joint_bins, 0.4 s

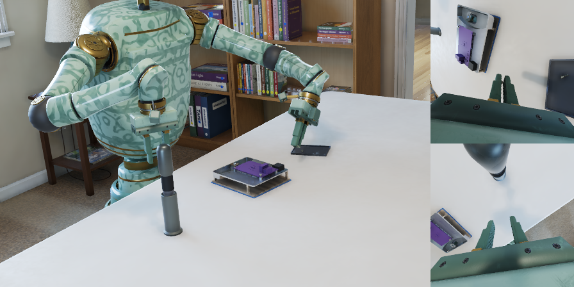R joints 60 64 -38 110 131 -139 119, 460 -373 923, -1 0 -100, -50 -87 0, 33. L joints 74 28 -68 72 117 -81 54, 592 85 829, 0 -58 -81, 3 81 -58, 6. Torso joints 255. Base. Camera 1507 -1424 1476, -59 73 -34, 79 61 -8

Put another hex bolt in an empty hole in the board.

128 128 128 128 128 128 128 78 121 114 134 108 157 156 202 8 128 128 128 128
